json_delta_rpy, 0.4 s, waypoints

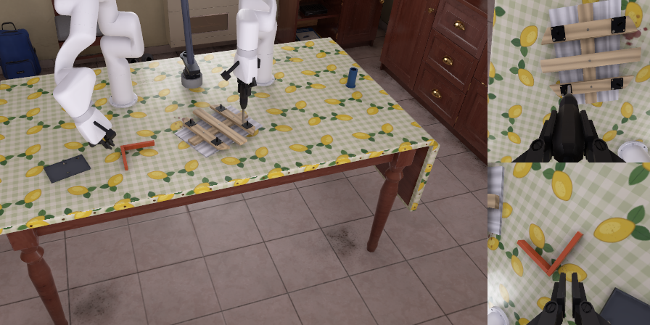R 485 -431 863, -5 38 -92, 57 -75 -34, 8. L 429 115 967, 2 -4 -100, -95 -31 -1, 31. Camera 1942 -414 1961, -72 25 -65, 31 95 3

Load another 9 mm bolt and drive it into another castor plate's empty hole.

{"right": {"position": {"x": 1.9, "y": -52.2, "z": -9.4}, "rotation": {"roll": -3.8, "pitch": -7.9, "yaw": 25.2}, "grip": 0.10}, "left": {"position": {"x": 0.0, "y": 0.0, "z": 0.9}, "grip": 0.00}}
